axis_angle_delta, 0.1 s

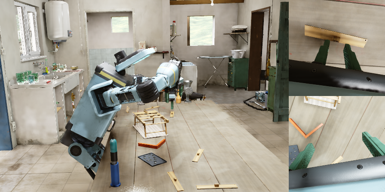R 468 -173 1062, 1 33 -94, 77 61 22, 110. L 531 512 826, -1 0 -100, -14 -99 0, 33. Base. Camera 277 -1836 1416, 1 98 -20, 100 -1 -3

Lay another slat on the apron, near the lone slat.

right position: 0.0 0.0 0.0
left position: 0.0 0.0 -0.3; rotation: 0.36 -0.93 0.04 0.4
